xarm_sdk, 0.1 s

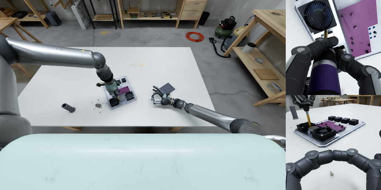R 500 -73 70, 35 94 -4, 94 -35 0, 0, tips 0 -8 128, 23 77 145, 0 5 130, -23 77 145. L 501 201 129, 7 -3 -100, 100 -1 7, 24, tips 0 8 144, 23 -2 147, 0 -33 146, -23 10 140. Base. Head 0 60. Camera 121 0 749, 50 0 -87, 0 -100 0
right.set_servo_cartesian([499.9, -73.2, 70.4, -177.5, -87.8, 67.2])
right.set_gripper_position(0)
right.move_thumb(0.0, -8.4, 128.1)
right.move_index(23.0, 77.5, 144.9)
right.move_middle(0.0, 4.6, 129.7)
right.move_ring(-23.0, 77.5, 145.3)
left.set_servo_cartesian([500.8, 201.2, 128.9, 176.0, 1.9, 89.4])
left.set_gripper_position(160)
left.move_thumb(0.0, 8.4, 144.2)
left.move_index(23.0, -1.7, 146.8)
left.move_middle(0.0, -32.9, 146.1)
left.move_ring(-23.0, 10.1, 139.8)
base.move(0.0, 0.0, 0.0)
head.move(-0.1, 60.1)

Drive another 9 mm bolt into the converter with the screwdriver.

right.set_servo_cartesian([499.9, -73.2, 70.5, -177.1, -87.8, 66.8])
right.set_gripper_position(2)
right.move_thumb(0.0, -5.1, 126.3)
right.move_middle(0.0, -1.6, 125.9)
right.move_ring(-23.0, 77.4, 145.3)
left.set_servo_cartesian([499.6, 200.8, 123.3, 176.1, 2.0, 89.5])
left.set_gripper_position(62)
left.move_thumb(0.0, -10.2, 134.3)
left.move_index(23.0, -0.8, 146.4)
left.move_middle(0.0, -5.8, 137.5)
left.move_ring(-23.0, 10.7, 139.8)
base.move(0.0, -0.1, 0.0)
